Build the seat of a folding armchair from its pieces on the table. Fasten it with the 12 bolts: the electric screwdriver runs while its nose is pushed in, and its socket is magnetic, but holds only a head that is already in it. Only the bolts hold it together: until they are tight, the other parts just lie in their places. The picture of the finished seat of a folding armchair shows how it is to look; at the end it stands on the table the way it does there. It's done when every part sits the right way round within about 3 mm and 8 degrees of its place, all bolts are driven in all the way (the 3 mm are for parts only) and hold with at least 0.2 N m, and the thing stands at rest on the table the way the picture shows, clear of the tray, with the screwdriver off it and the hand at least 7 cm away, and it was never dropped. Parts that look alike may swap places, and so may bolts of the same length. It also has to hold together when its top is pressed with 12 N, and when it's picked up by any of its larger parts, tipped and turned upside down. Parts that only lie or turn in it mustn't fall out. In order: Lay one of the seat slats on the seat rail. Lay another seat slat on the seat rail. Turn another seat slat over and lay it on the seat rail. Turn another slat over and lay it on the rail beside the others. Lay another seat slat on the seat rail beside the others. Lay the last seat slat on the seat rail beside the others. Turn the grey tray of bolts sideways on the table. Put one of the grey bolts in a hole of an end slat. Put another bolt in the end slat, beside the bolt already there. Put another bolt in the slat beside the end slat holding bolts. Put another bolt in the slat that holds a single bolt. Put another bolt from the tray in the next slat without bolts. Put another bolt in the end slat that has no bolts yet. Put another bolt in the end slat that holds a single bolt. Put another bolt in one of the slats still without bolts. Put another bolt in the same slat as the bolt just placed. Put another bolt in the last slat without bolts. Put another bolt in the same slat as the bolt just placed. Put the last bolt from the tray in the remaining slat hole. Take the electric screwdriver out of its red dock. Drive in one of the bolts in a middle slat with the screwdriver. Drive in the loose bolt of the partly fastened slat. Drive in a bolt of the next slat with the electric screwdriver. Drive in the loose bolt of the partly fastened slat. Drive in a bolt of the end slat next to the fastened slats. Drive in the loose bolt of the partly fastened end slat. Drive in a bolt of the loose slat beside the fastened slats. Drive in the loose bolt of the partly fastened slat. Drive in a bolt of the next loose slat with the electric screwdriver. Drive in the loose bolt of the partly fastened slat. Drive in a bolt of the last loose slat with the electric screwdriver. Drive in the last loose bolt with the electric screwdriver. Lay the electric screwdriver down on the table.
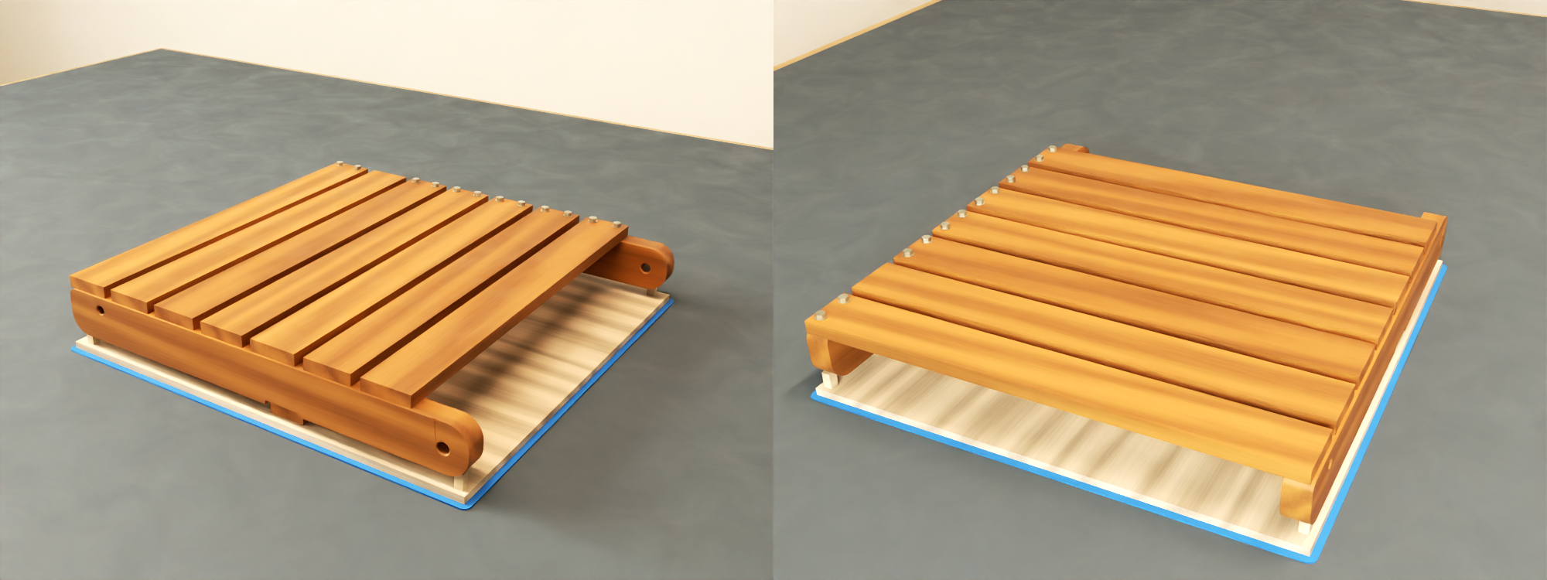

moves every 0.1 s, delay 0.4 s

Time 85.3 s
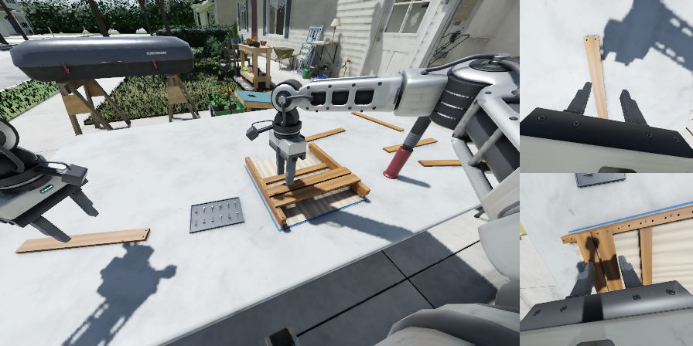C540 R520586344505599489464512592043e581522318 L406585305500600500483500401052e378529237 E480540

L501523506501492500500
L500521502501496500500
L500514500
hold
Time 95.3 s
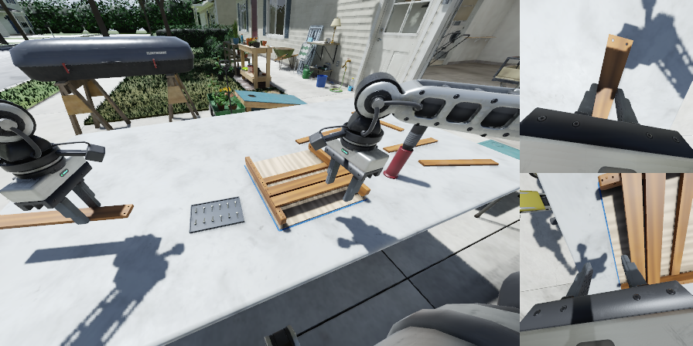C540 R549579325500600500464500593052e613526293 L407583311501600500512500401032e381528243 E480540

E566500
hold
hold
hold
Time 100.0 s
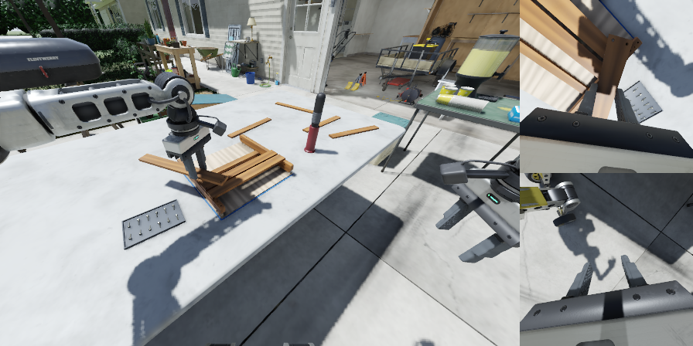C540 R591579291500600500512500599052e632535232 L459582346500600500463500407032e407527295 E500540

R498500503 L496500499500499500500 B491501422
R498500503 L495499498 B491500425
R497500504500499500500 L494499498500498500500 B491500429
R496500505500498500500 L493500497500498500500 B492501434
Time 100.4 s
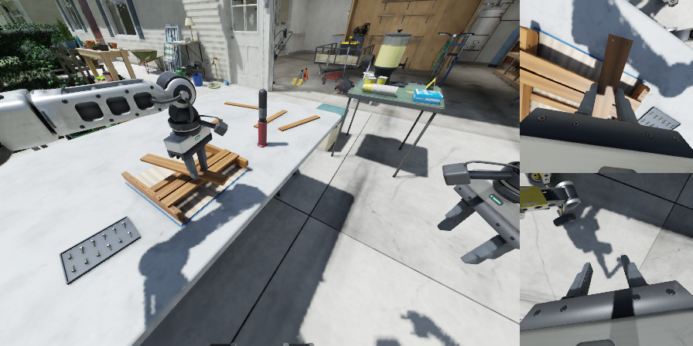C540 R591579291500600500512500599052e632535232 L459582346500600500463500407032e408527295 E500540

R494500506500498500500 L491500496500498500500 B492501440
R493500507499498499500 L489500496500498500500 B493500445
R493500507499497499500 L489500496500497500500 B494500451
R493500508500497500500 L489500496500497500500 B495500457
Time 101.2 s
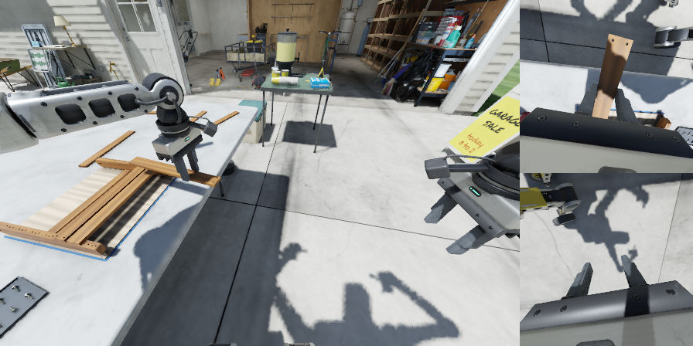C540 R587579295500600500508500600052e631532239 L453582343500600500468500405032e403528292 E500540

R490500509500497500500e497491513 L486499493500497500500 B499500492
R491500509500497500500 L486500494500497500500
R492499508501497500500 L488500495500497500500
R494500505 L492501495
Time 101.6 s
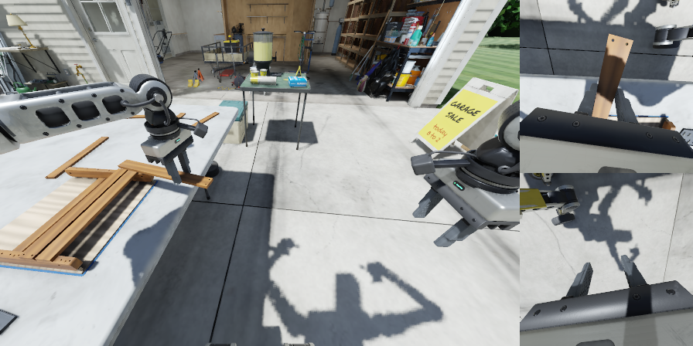C540 R584579299500600500503500600052e630530244 L448583341500600500472500404032e399528288 E500540

R498500503500499500500 L496499497500499501500
R499500502 L498499499
hold
R500500500
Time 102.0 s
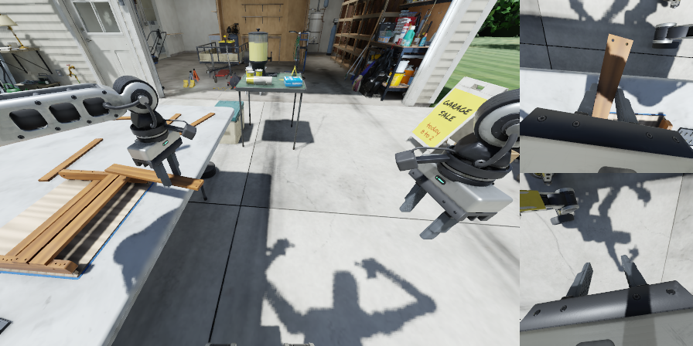C540 R580579302500600500499500600052e629527250 L442583339500600500476500403032e394527284 E500540

hold
hold
hold
hold
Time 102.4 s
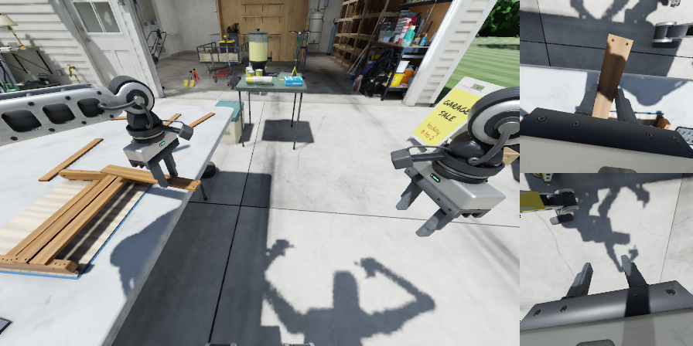C540 R579579303500600500498500600052e628526251 L441583338500600500477500403032e393527284 E500540

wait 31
L497500498500503500500
L492500495500507501500
L487500491500512501500
L484501488500516501500
L482501487499518502500
L481501487499518502500
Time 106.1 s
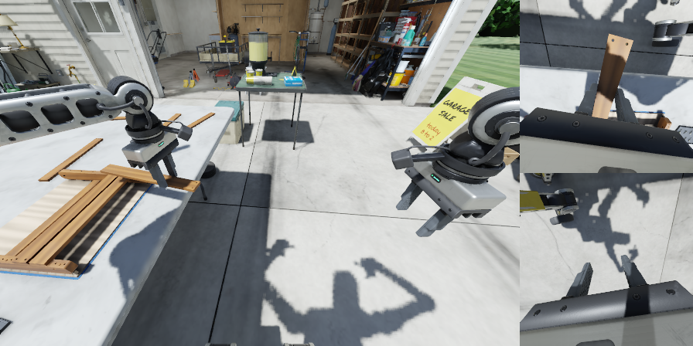C540 R579579303500600500498500600052e628526251 L440583337500600500474500404032e393527283 E500540

L481501487499518502500
L481501487499518502500
L482500487499518502500
L482500487499518501500
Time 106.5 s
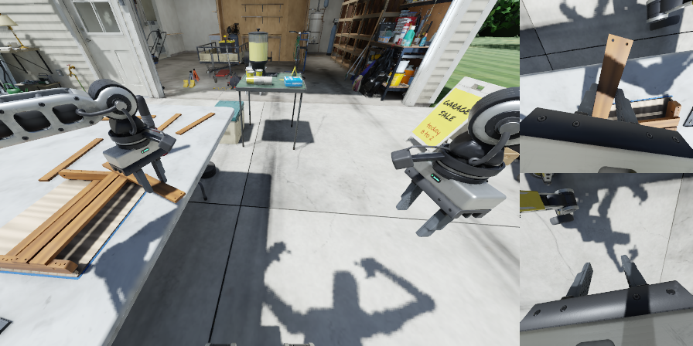C540 R579579303500600500498500600052e629526251 L433583332497600500452499412032e388528278 E500540

L481501486499519501500
L481502486499519502500
L481501486499518502500
L482500487498518502500
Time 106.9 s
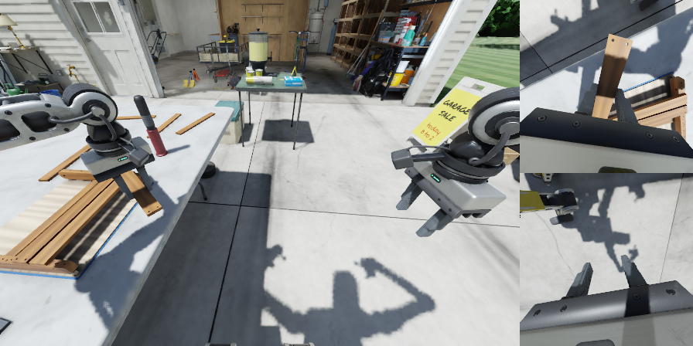C540 R579579303500600500498500600052e629526251 L425583327495600500430497429032e383529271 E500540

L482501487498518502500
L481501487499518502500
L481501486499518502500
L482501487498518501500
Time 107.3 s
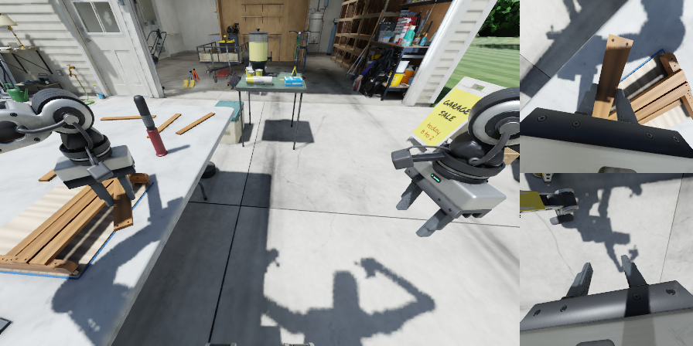C540 R579579303500600500498500600052e628526251 L417584321493600500413494451032e379530263 E500540

L482501487498518501500
L481501487498519502500
L483505489498517502500
L487510491499513501500
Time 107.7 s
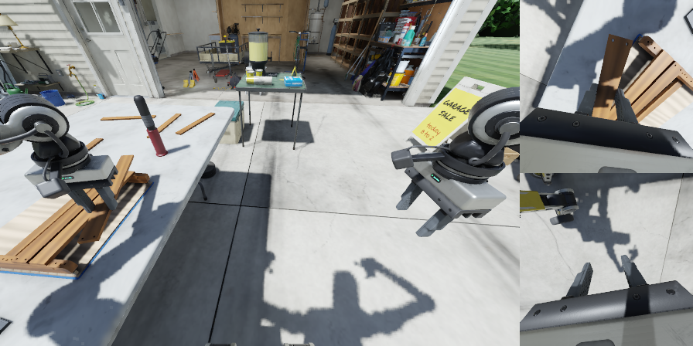C540 R579579303500600500498500600052e629526251 L409584315490600500403491476032e376531255 E500540

L491515494499508501500
L495519497500504501500
L499516499
L500508499
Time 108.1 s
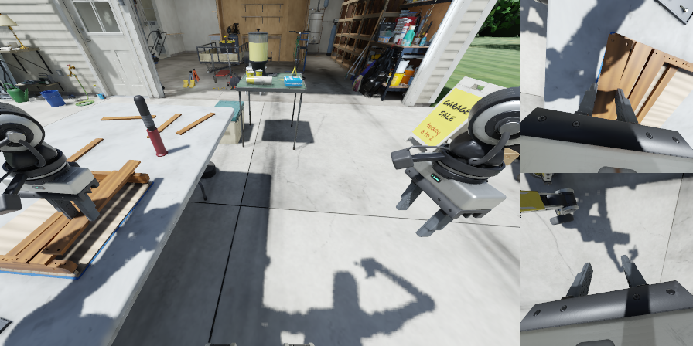C540 R579579303500600500498500600052e629526251 L402586310489599500401489502032e373532248 E500540

hold
hold
hold
hold
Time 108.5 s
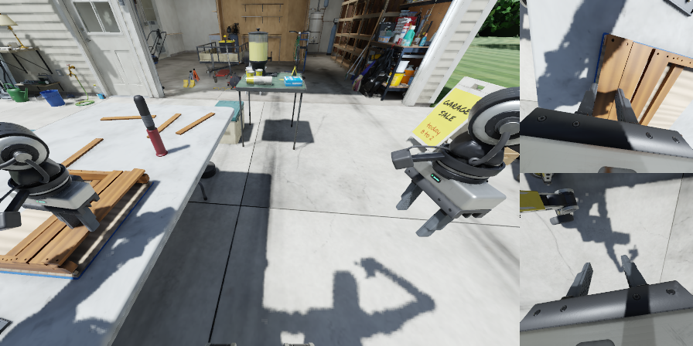C540 R579579303500600500498500600052e629526251 L400593309488599501401488507032e373534245 E500540

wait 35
L500502501
L500503501
L500503501
L500503500
hold
L501502500
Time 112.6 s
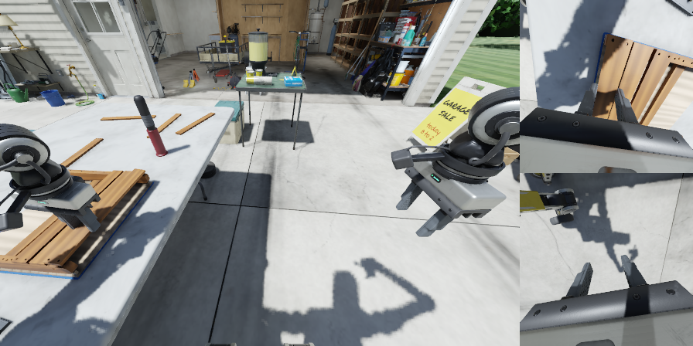C540 R579579303500600500498500600052e628526251 L400593309488599501401488507032e373534245 E500540

hold
L500502500
hold
L500501500
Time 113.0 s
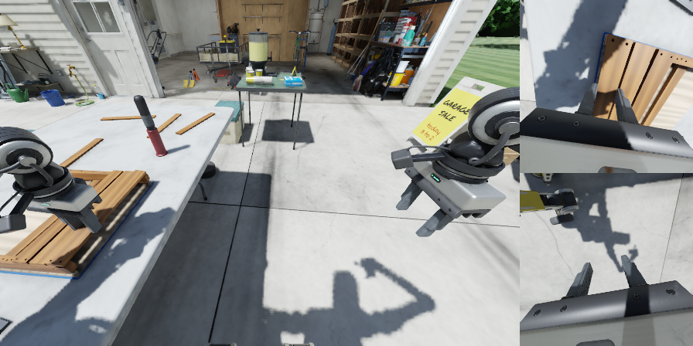C540 R579579303500600500498500600052e628526251 L400594309488599501401488507032e373534245 E500540

L500501500
hold
hold
hold
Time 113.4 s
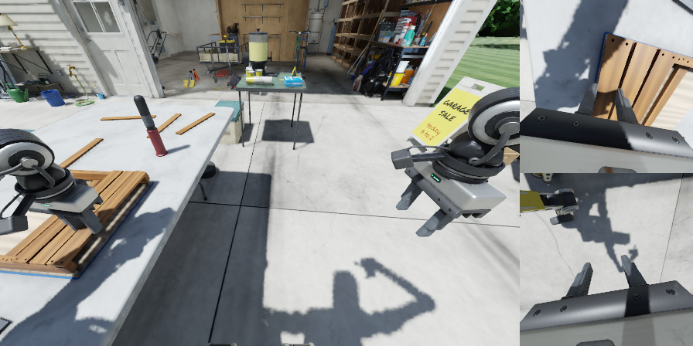C540 R579579303500600500498500600052e628526251 L400595309488599501401488507032e373534245 E500540

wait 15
L500500500500500500514
L500500500500500500511
hold
hold
L500495500
L500485500
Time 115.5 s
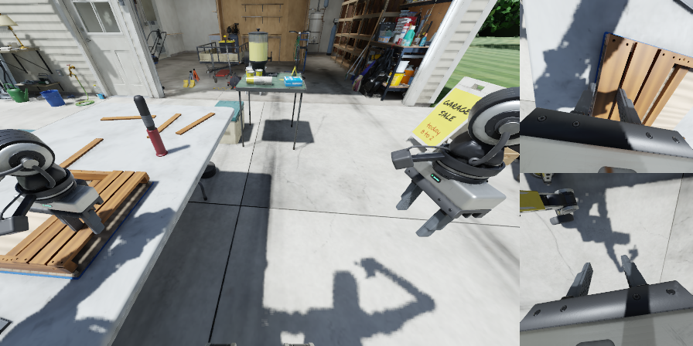C540 R579579303500600500498500600052e628526251 L400595309488599501401488507047e373534245 E500540

L500479500
L500479500
L499484500
L500492500
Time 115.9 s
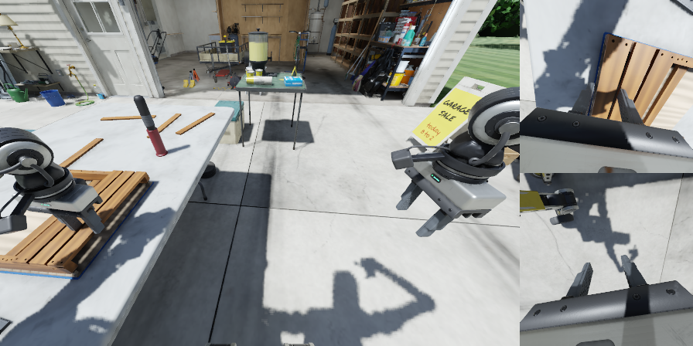C540 R579579303500600500498500600052e629526251 L400594309488599501401488507043e373534245 E500540

L500498500
hold
hold
hold
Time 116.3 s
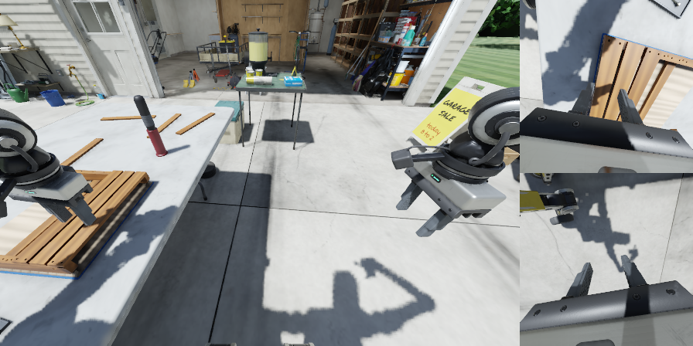C540 R579579303500600500498500600052e628526251 L400586309488599501401488507043e373533245 E500540

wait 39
L501500501500500500509
L509499506500500499500
L520499513e505493521
Re500500500 L532497521500499498500
L540496527500499498500e514491542
Re500503500 L544496530500498498500
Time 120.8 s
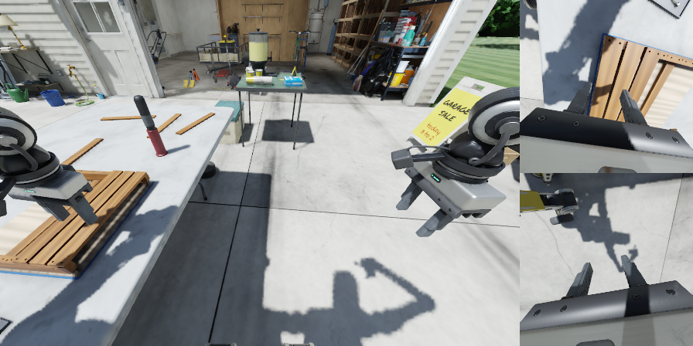C540 R579579303500600500498500600052e629526251 L400586309488599501401488507052e373533245 E500540

L545496531500498498500e522491545
L545497530500499497500
L545495530500499497500
L545497529500499497500
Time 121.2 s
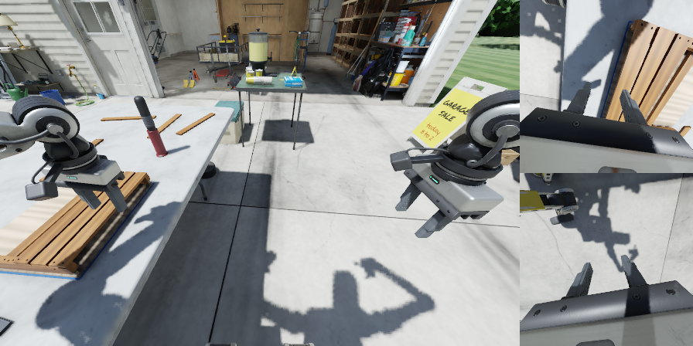C540 R579580303501600500498500600052e629527251 L415585319490600500401490506052e376532258 E500540

L545497531501499498500e534495536
L545497530501499498500
L545496530500499498500
L545496530500499497500
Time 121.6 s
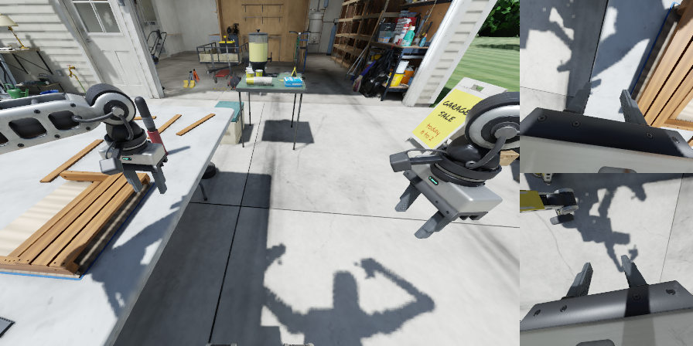C540 R579580303501600500498500600052e629527251 L434584332494600499400494504052e387529277 E500540

L544497529501499497500
L537497524501499498500
L528497519
L515499511500500499500
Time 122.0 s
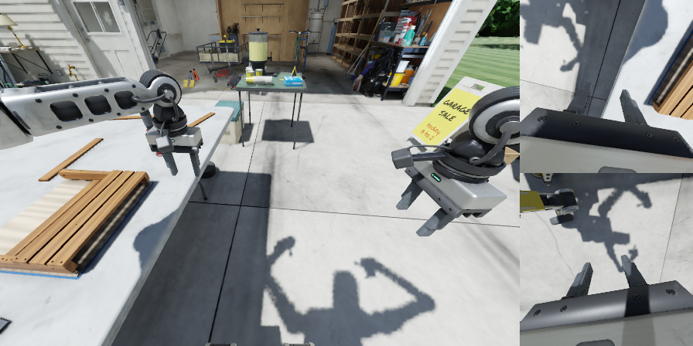C540 R579579303500600500498500600052e629526251 L453581345497600499400497502052e403526291 E500540

L505500504
hold
hold
hold
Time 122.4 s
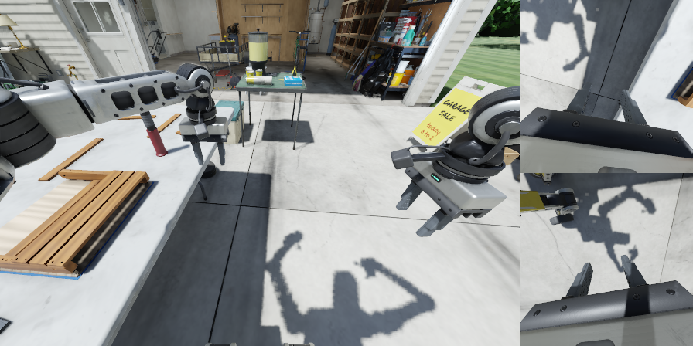C540 R579579303500600500498500600052e628526251 L468580354499600500400499501052e419526300 E500540

B501500500
L501500500 B506500498
R501500499 L502500501 B514500495
R503501498500501500500 L505501502500501500500 B524500492
R504500497 L506501502 B533500489
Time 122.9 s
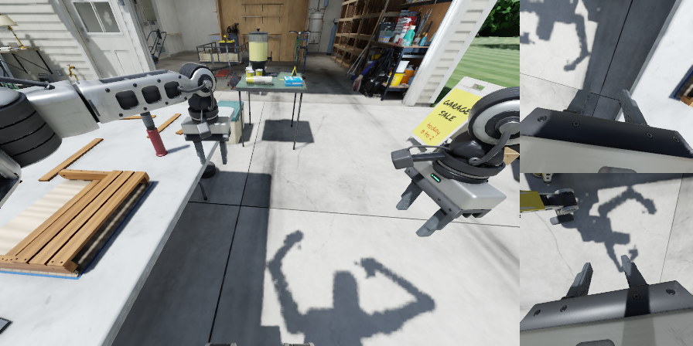C540 R579579303500600500498500600052e629526251 L468580355500600500400500501052e420527301 E500540

R504500497500502500500 L506501502500501500500 B542499486
R504500497 L506501502500501500500 B549499483
R504501497 L506501503500502500500 B555499481
R502501497499501500500 L505500502 B560499479
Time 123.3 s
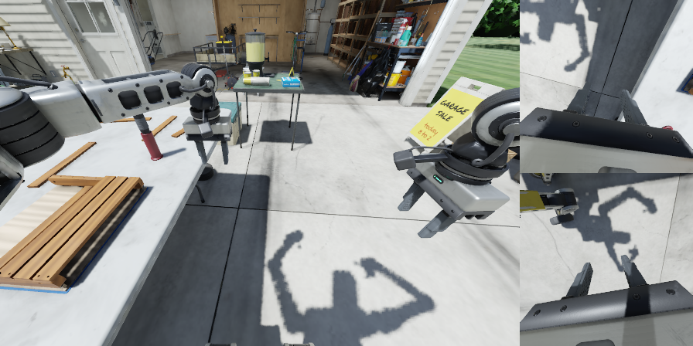C540 R580579303500600500499500600052e629527249 L470580355500600500400500502052e421527299 E500540

R502500498 L504500501 B565499478
R502500499500501500500 L504500501500501500500 B568499477
R502500499 B570498476
L502500500 B571498476
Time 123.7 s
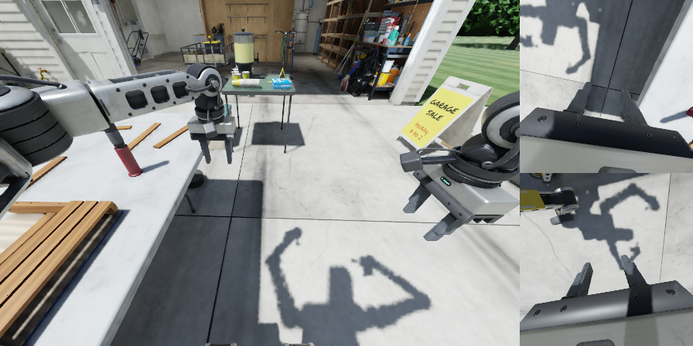C540 R582579301500600500500500600052e629528245 L472580356500600500400500504052e423527298 E500540

R501500499 B570498476
B568499476
B565499477
R499500501 L499500500 B561499479
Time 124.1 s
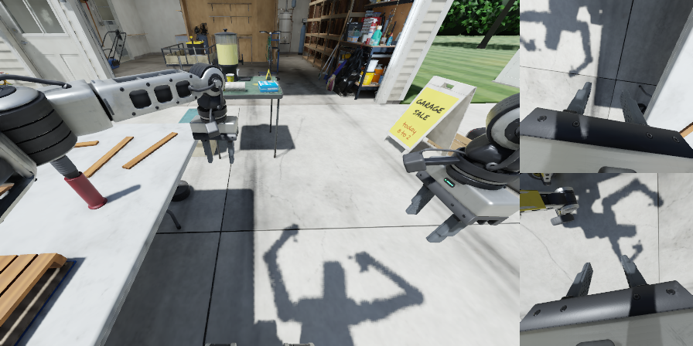C540 R582579300500600500502500600052e630528244 L473580356500600500400500505052e424527298 E500540

R498501502 L497500500 B556499481
R498500502 L496500499500499500500 B549499483
R498500502500499500500 L496500498 B542499486
R498500502 L496499498500499500500 B534500489
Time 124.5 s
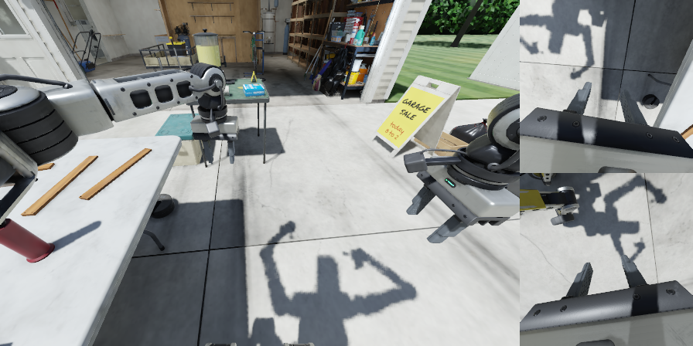C540 R582579300500600500501500600052e630528244 L473580356500600500400500505052e425527298 E500540

R497500502500499500500 L495499498500499500500 B525500492
R496499503500499500500 L494499498500498500500 B516500494
R496499503500498500500 L494499498
R496500504 L493500498500499500500 B503500503
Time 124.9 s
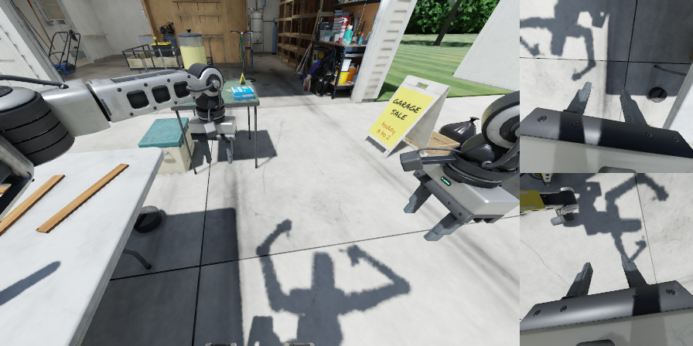C540 R581579301500600500501500600052e629528246 L472580356500600500400500504052e424527300 E500540

R494500505501498500500 L489500497500498500500 B504500511
R491500508500497500500 L486500497500497500500 B509500520
R490500510500496500500 L484500496500496500500 B513500528
R489500510500496500500 L482500495500496500500 B517501536
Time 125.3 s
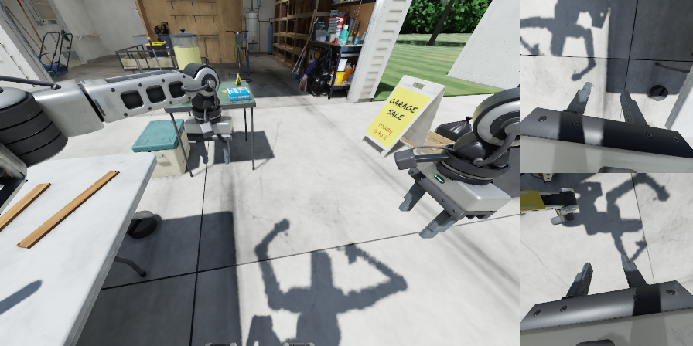C540 R580579303500600499499501600052e629527250 L469580355500600499400500502052e422527301 E500540

R489500510500496500500 L482500495500496500500 B520501544
R488500509500496500500 L483501495500497500500 B523501551
R489500509500497500500 L485501495500497500500 B526501557
R490500508500497500500 L486500495500497500500 B529502563
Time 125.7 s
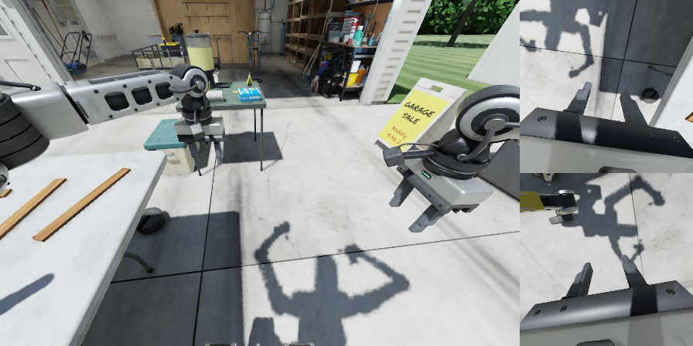C540 R576579306500600500494500600052e628525252 L463580353500600500400500497052e418527300 E500540

R491500507500497500500e494493510 L486500496500497500500 B531502569
R491500507500497500500 L487500496499497500500e491496494 B533502574
R493499506501498500500 L489500496499497500500 B535502578
R494500505500498500500 L492500497500498500500 B536503580
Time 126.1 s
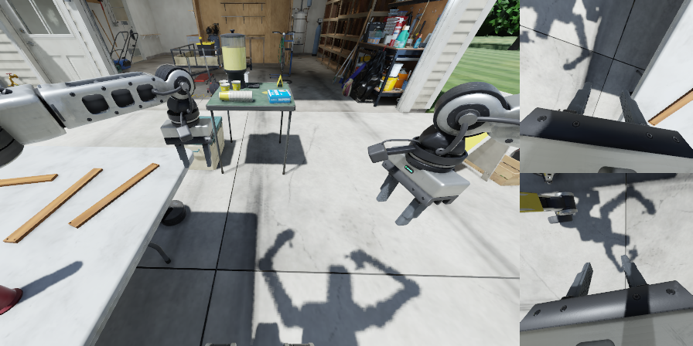C540 R572579310500600500489500599052e625524256 L456580351500600500400500492052e412527297 E500540

R494500504500498500500 L493501497500498500500 B537503582
R495500503 L494500497 B537503584
L496500498 B537503584
R499500501 L498500499 B537503583
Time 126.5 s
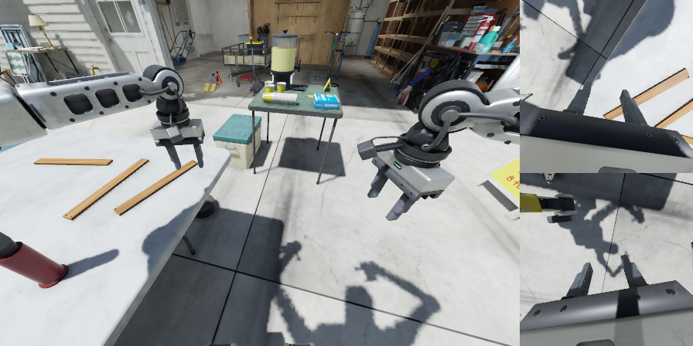C540 R568579313500600500485500599052e623521259 L451580350500600500401500488052e409526295 E500540

R500499500 L500500500 B537503582
R501500499 L501500501 B536502580
R502500498 L503500501 B534502577
R504500497500501500500 L505500501500501500500 B532502572
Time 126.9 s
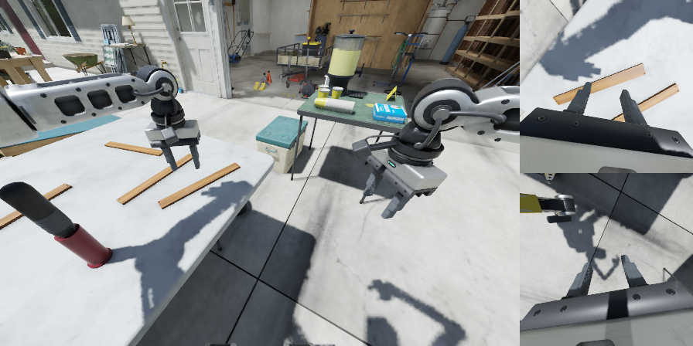C540 R567579314500600500484500599052e622521261 L449580349500600500401500486052e406526293 E500540

R505499496 L507500503500502500500 B530502567
R506500495500502500500 L508500504500502500500 B528502562
R507500494501503500500 L510499503500502500500 B525501556
R507500494501503500500 L511500504500503500500 B522501549
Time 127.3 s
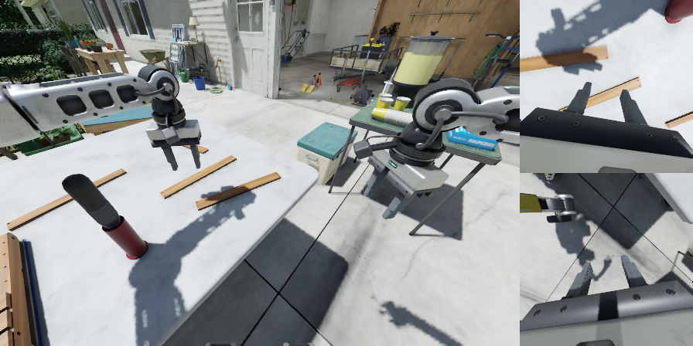C540 R567579313500600500484500599052e623521261 L450580349500600500401500487052e407526293 E500540

R509500493500503500500 L513500504500503500500 B519501542
R510500492500503500500 L515500505500503500500 B515501534
R510500491500503500500 L515499505500503500500 B512500526
R511500490500503500500 L517499505501504500500 B508500518
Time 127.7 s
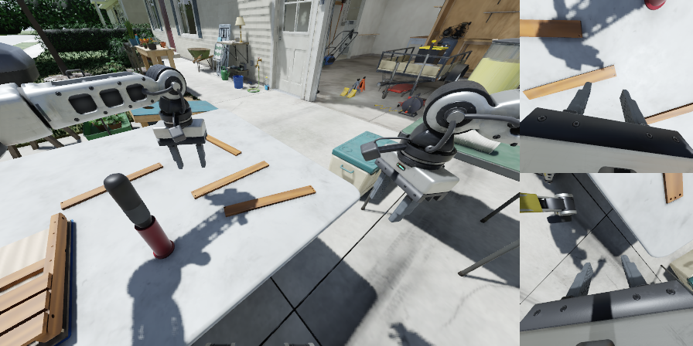C540 R570579311500600500487500599052e624522260 L454580350500600500401500490052e409526295 E500540

R512500490500504500500 L518500505501504500500 B504500509
R512499490500504500500 L518500505500504500500
R510499491500503500500 L516499504500503500500
R507500494500502500500 L511500503500502500500
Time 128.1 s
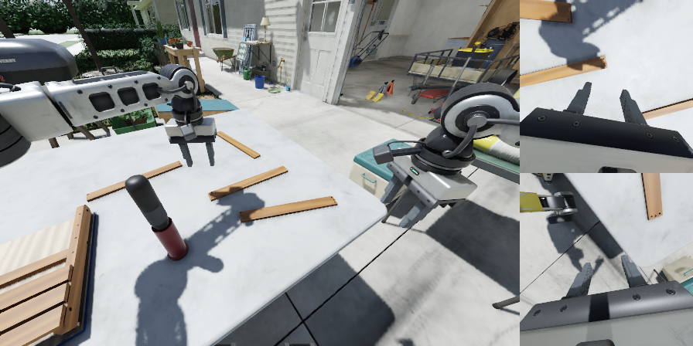C540 R574579308500600500492500600052e626524257 L460580353500600499400500495052e413526298 E500540

L505500502
R501500499500501500500 L502500501
hold
L500500500
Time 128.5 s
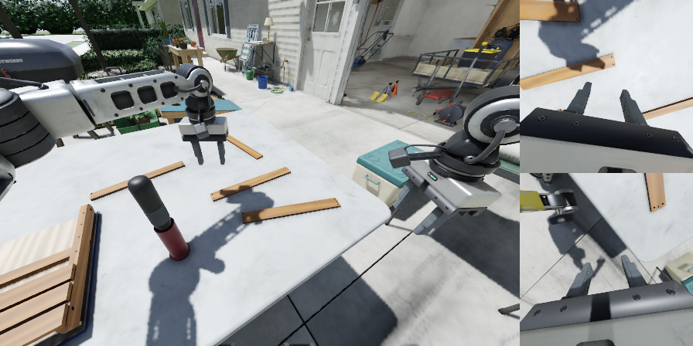C540 R579579304500600500497500600052e628526252 L467580355500600500400500500052e419526300 E500540

hold
hold
hold
hold
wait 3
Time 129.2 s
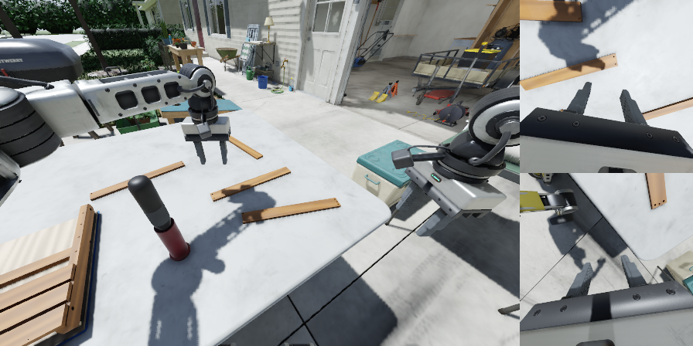C540 R579579304500600500498500600052e629526251 L468580355500600500400500500052e420526301 E500540

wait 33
R497501501
R486504505500499500500
R474507509500498500500
R462510514500497500500
R454511518500497500500
R450512519500496500500e470489549
R449513518500496500500
R449514517500496501500
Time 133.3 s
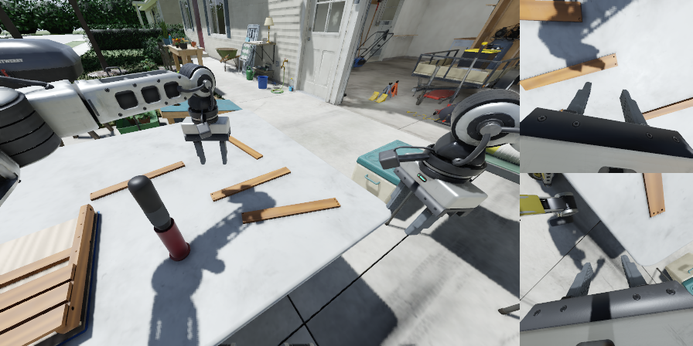C540 R573580306500600500496500600052e626525257 L468580355500600500400500500052e420526301 E500540

R449514518500496501500
R450513518500497501500e458500536
R450513518501497501500
R451513518501496500500
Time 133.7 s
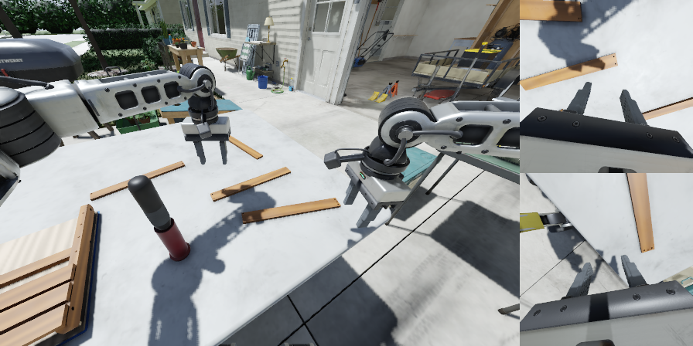C540 R553586313501600500491500600052e614521277 L468580355500600500400500500052e420526301 E500540

R451513518501496500500
R454513516500496500500
R461516514500497501500
R477520510
